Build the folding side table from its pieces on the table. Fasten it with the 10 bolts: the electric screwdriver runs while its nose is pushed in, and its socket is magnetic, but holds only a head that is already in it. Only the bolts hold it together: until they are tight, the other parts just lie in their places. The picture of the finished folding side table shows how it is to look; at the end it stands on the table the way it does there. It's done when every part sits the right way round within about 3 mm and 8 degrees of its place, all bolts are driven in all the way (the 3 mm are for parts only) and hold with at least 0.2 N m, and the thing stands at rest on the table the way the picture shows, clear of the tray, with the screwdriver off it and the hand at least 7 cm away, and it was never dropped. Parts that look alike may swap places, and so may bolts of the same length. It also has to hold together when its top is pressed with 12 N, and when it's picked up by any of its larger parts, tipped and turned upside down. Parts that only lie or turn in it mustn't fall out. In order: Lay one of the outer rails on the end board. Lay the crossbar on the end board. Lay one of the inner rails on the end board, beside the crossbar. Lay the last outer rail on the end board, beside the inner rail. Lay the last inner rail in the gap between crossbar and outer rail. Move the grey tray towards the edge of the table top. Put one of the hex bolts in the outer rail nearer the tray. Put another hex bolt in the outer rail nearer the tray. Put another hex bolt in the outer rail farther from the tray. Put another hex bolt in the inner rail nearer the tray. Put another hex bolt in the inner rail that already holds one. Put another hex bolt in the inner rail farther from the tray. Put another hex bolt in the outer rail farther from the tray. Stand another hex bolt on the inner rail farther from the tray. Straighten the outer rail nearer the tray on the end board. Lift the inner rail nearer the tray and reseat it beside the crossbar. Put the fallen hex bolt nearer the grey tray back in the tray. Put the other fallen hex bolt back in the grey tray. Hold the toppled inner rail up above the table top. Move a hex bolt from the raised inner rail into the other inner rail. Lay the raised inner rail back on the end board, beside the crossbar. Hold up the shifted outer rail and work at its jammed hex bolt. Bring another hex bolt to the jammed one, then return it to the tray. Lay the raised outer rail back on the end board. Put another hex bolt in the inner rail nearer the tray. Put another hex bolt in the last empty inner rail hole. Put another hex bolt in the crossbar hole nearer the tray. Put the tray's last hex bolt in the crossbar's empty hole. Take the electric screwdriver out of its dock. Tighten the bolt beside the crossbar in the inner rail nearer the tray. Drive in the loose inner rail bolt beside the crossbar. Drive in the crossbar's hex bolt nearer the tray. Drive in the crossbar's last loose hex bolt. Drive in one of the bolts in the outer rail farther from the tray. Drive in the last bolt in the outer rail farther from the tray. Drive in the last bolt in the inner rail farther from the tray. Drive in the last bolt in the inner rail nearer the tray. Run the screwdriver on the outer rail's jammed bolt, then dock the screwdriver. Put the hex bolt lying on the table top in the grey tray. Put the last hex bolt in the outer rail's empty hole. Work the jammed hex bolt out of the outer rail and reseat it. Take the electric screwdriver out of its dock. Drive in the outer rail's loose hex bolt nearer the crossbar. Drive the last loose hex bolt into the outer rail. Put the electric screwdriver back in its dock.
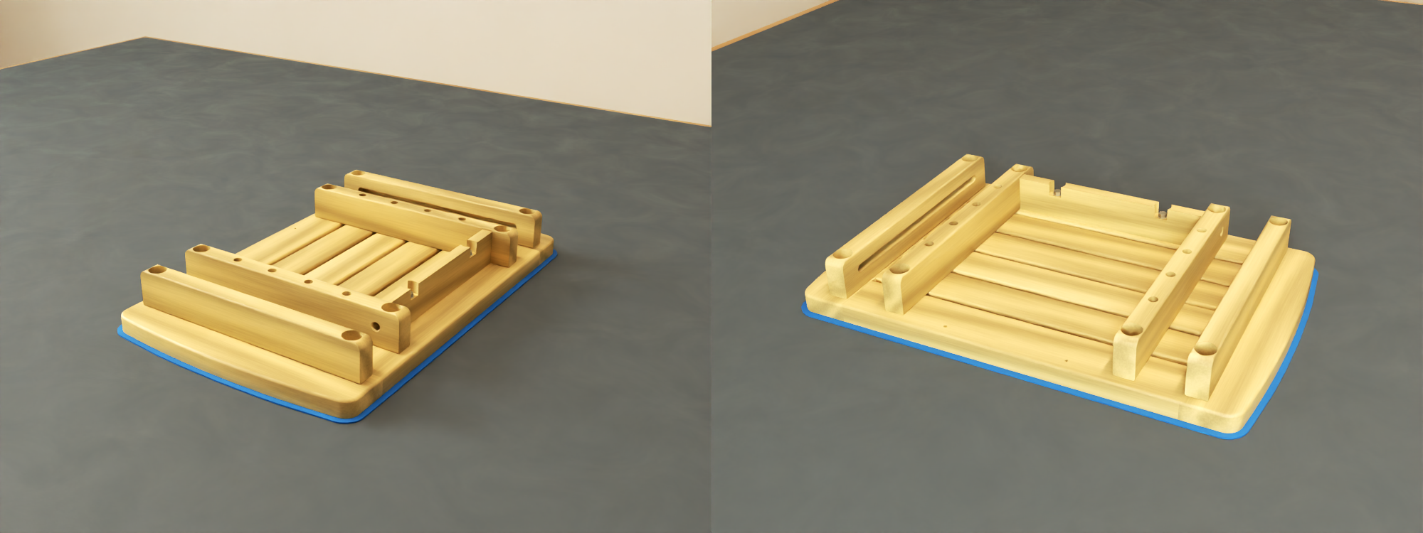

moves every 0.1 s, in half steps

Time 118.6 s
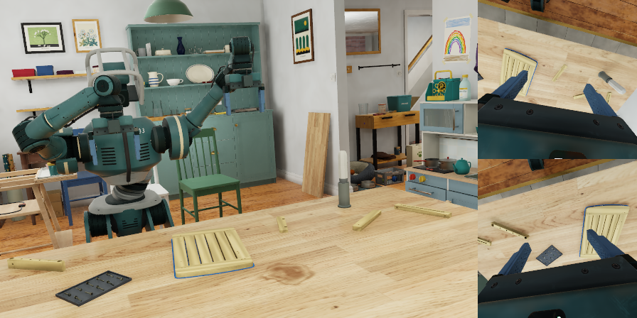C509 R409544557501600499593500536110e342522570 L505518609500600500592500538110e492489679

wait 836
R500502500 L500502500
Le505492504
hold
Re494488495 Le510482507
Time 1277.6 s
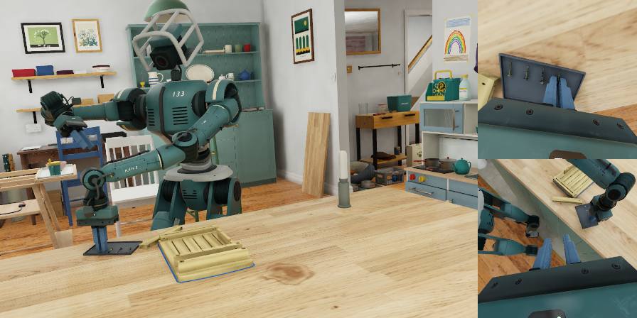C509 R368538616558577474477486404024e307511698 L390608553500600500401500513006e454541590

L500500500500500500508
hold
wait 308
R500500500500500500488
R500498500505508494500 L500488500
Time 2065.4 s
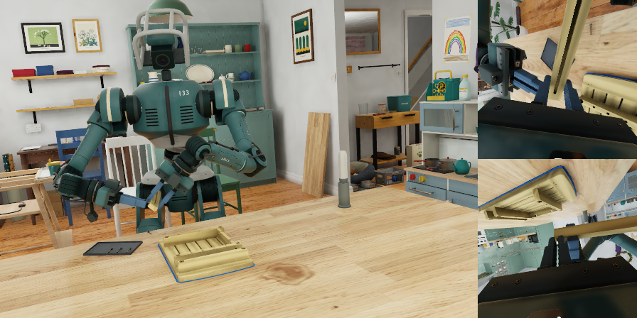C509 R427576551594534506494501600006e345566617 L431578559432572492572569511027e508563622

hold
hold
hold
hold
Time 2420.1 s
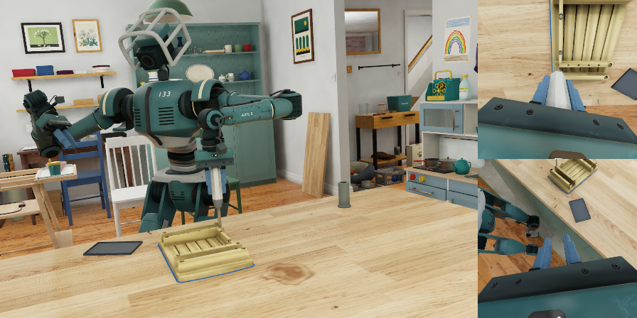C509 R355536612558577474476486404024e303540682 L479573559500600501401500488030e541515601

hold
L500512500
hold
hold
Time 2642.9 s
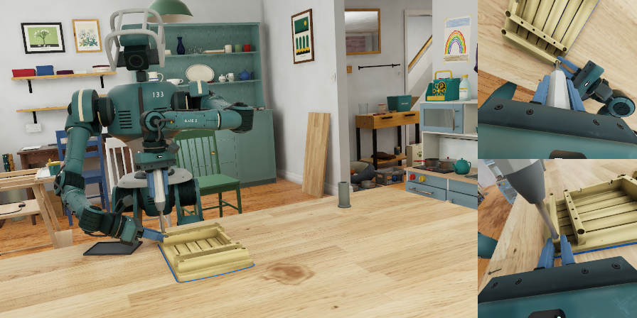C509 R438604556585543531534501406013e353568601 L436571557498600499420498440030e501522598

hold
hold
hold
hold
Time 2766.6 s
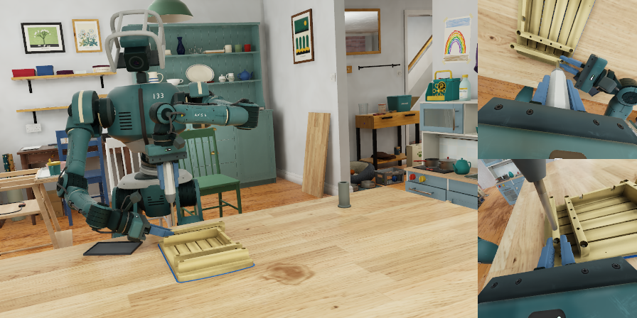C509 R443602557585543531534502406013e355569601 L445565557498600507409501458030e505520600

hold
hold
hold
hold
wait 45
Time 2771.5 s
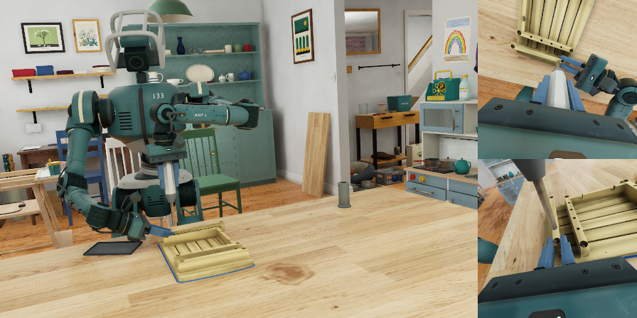C509 R443602557585543531534502406013e355569601 L445565557498600507409501458030e505520600

hold
hold
hold
hold
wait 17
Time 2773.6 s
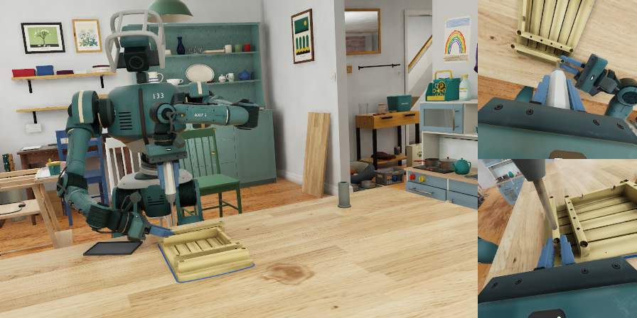C509 R443602557585543531534502406013e355569601 L445565557498600507409501458030e505520600

hold
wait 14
L500492500
L500486500
L498484499
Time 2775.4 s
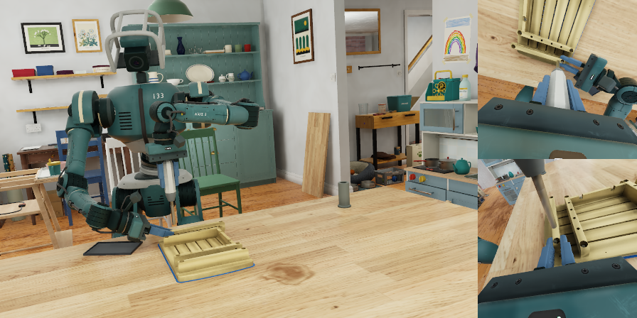C509 R443602557585543531534502406013e355569601 L445564557498600507409501458030e505519600

L497486500
L499490502
L500494500
hold
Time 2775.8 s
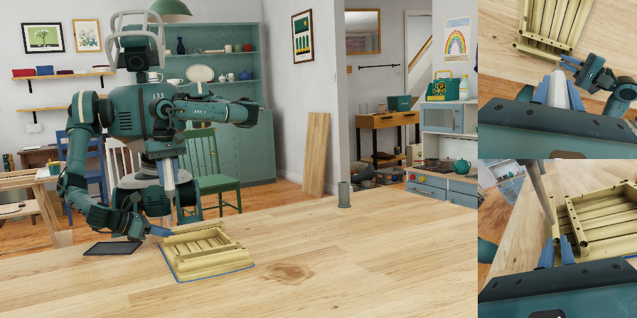C509 R443602557585543531534502406013e355569601 L445562558498600507409501458030e505518599

hold
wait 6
R500498500
R502496501
hold
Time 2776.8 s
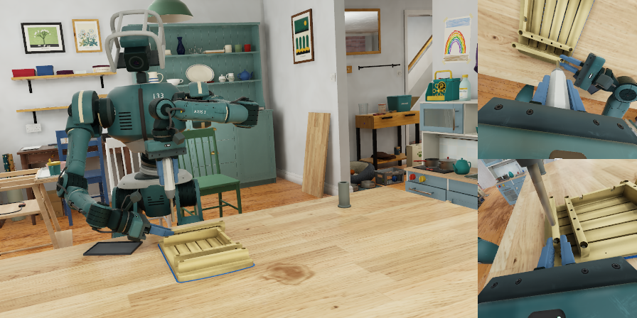C509 R443601557585543531534502406013e355569601 L445562557498600507409501458030e505518599

R500494500
R496496499
R494496498
R492498497
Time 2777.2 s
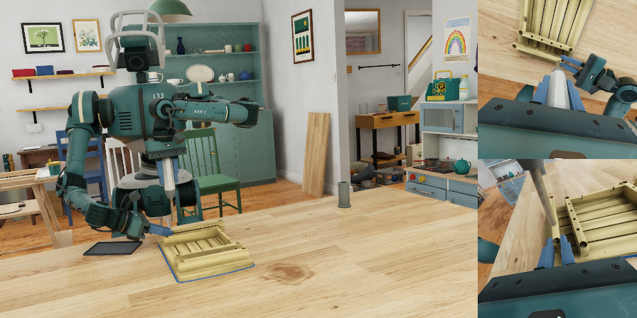C509 R442601557585543531534502406013e354569601 L445562557498600507409501458030e505518599

R490498497
R488500496
R490500497
R492500497
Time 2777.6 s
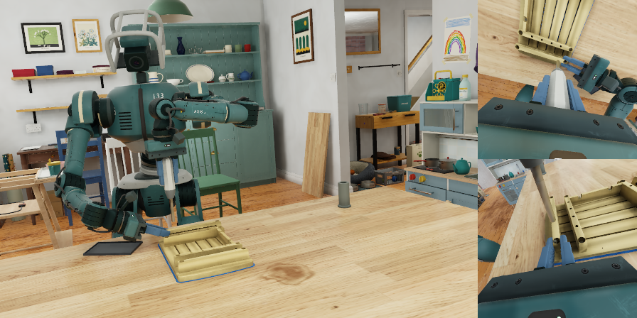C509 R440601556585543531534502406013e353569601 L445562557498600507409501458030e505518599

R494500498
R496500499
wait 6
R500500500
hold
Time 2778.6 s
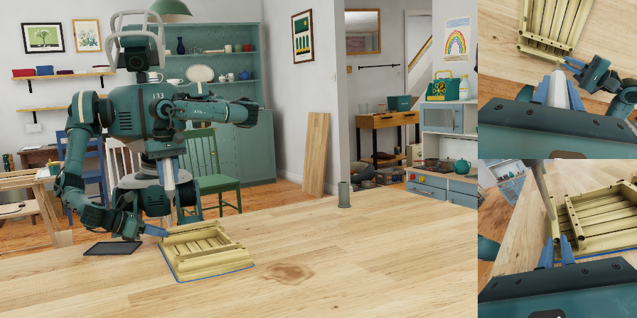C509 R439601556585543531534502406013e352569601 L445562557498600507409501458030e505518599

R500500500
hold
hold
hold
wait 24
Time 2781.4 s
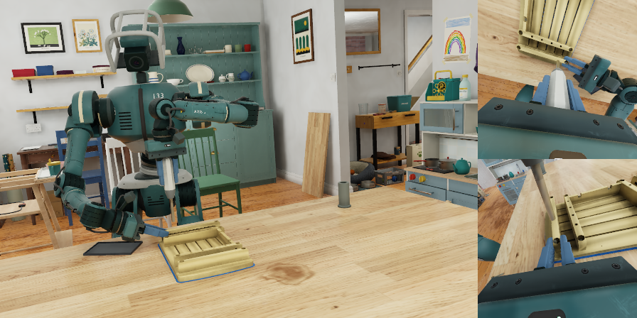C509 R439601556585543531534502406013e352569601 L445562557498600507409501458030e505518599

hold
hold
hold
hold
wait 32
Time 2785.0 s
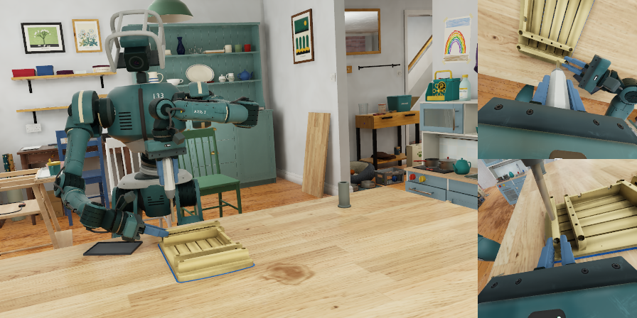C509 R439601556585543531534502406013e352569601 L445562557498600507409501458030e505518599

hold
hold
hold
hold
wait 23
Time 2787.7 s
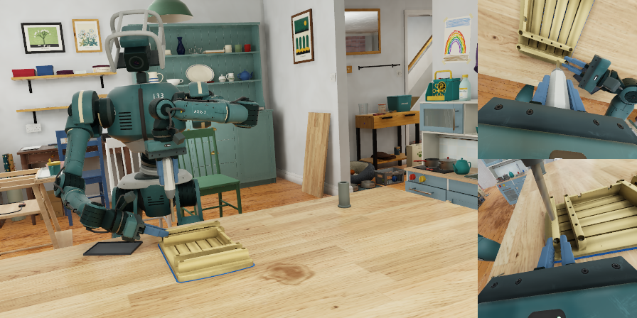C509 R439601556585543531534502406013e352569601 L445562557498600507409501458030e505518599

hold
hold
hold
hold
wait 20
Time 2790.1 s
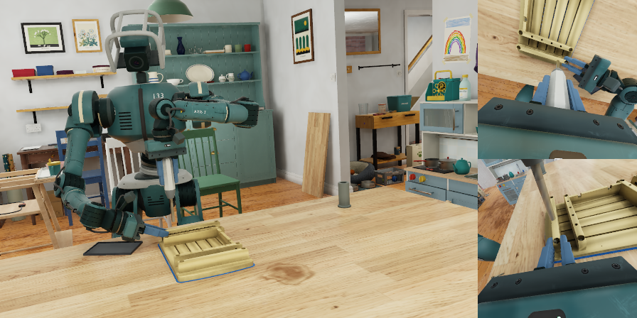C509 R439601556585543531534502406013e352569601 L445562557498600507409501458030e505518599

hold
hold
hold
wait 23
R500500500500502500500
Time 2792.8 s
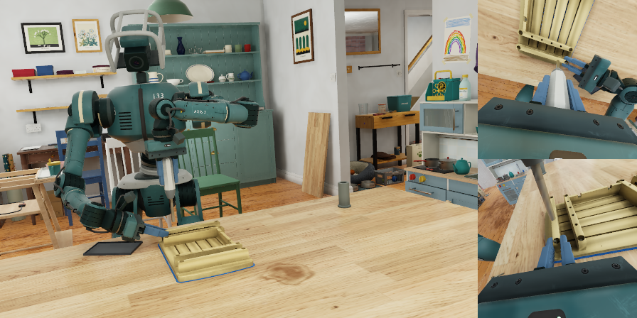C509 R439601556585543531534502406013e352569601 L445562557498600507409501458030e505518599

hold
R498502499
hold
hold
R500502500
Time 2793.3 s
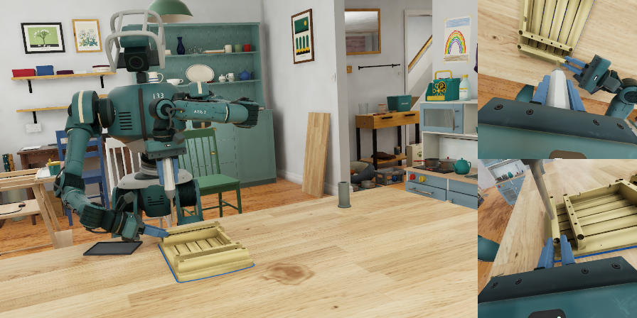C509 R439601556585543530533502406013e352569601 L445562557498600507409501458030e505518599

hold
R500502500
hold
R500502500
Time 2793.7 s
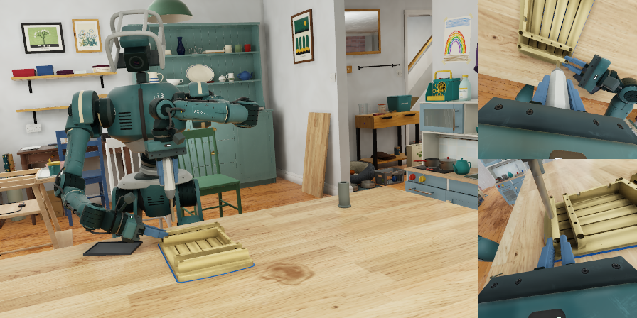C509 R439602556585543530533502406013e352569601 L445562557498600507409501458030e505518599

hold
R500502503
hold
R500504500
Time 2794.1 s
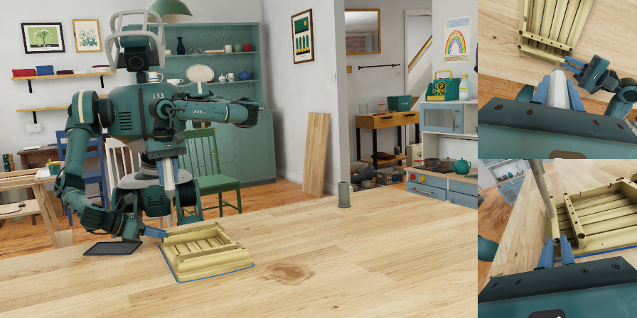C509 R439602556585543531533502406013e352570602 L445562557498600507409501458030e505518599

hold
R500504500
R500500500
hold
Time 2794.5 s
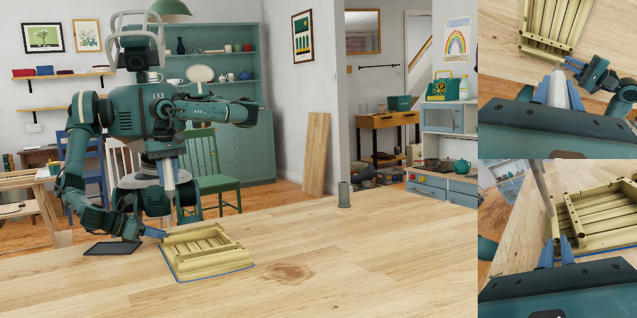C509 R439602556585543531533502406013e352570602 L445562557498600507409501458030e505518599

hold
hold
hold
hold
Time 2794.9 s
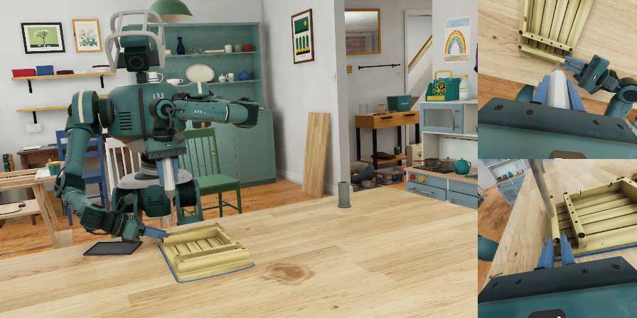C509 R439602556585543531533502406013e352570602 L445562557498600507409501458030e505518599

hold
hold
hold
hold
hold
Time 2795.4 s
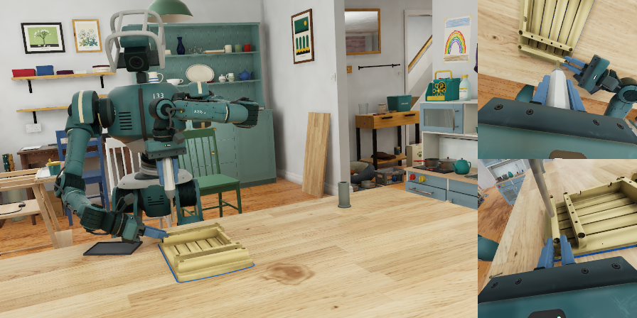C509 R439602556585543531533502406013e352570602 L445562557498600507409501458030e505518599

hold
hold
hold
hold
hold
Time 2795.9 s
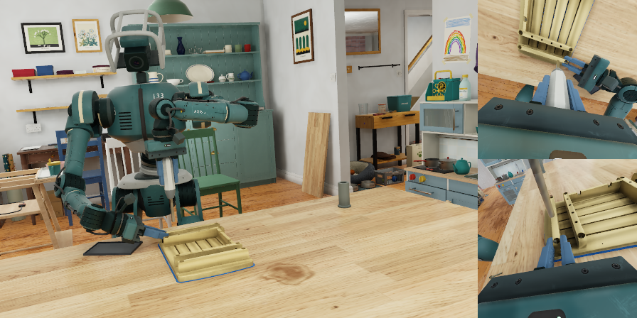C509 R439602556585543531533502406013e352570602 L445562557498600507409501458030e505518599

hold
hold
hold
hold
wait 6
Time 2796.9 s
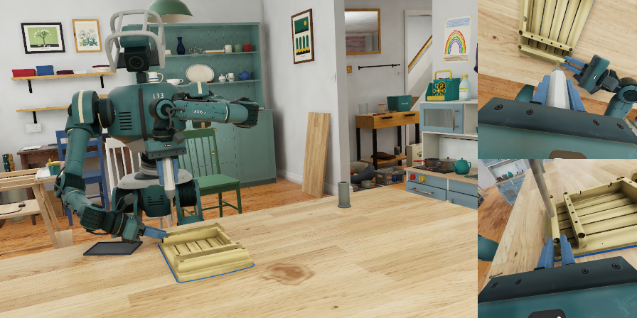C509 R439602556585543531533502406013e352570602 L445562557498600507409501458030e505518599

hold
hold
hold
hold
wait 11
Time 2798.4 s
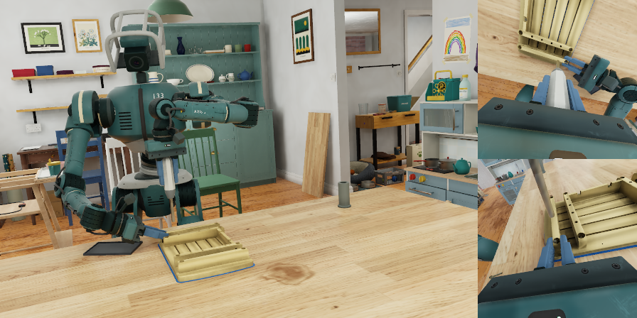C509 R439602556585543531533502406013e352570602 L445562557498600507409501458030e505518599

hold
hold
hold
hold
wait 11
